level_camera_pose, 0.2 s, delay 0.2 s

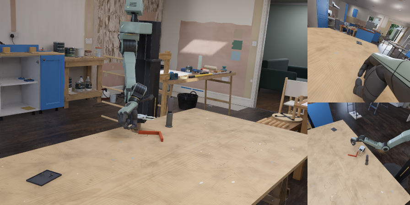R -93 556 1745, 15 94 -31, -68 -13 -72, 0, tips 22 43 129, 25 70 131, 8 52 90, -13 48 80. Base. Camera 615, 1 22 98, 100 -7 0
R477639686515594469432487428000t500500500i500500500m500500500r500500500 B500500500

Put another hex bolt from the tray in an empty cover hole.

R475644683519594472427495432000m500500499
